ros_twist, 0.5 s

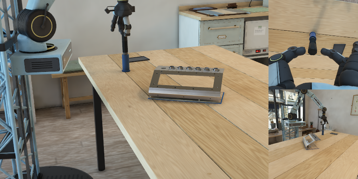R 435 470 205, 0 2 -100, -28 96 2, 46, tips 0 -36 158, 30 125 157, 0 33 160, -30 125 157. Camera 408 -1680 579, 3 95 -31, 100 -4 -3

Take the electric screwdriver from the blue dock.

twist: {linear: {x: 0.001, y: 0.006, z: -0.133}, angular: {x: 0.00, y: 0.00, z: 0.00}}
gripper: {position: 0.046}
thumb: {thumb_x: 0.000, thumb_y: 0.000, thumb_z: 0.000}
index: {index_x: 0.000, index_y: 0.000, index_z: 0.000}
middle: {middle_x: 0.000, middle_y: 0.000, middle_z: 0.000}
ring: {ring_x: 0.000, ring_y: 0.000, ring_z: 0.000}
